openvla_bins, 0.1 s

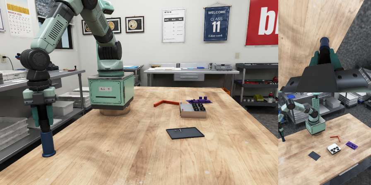R -344 106 666, 3 97 22, -95 10 -31, 33. Camera 372, -2 -98 -22

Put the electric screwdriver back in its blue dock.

128 128 128 128 128 128 136
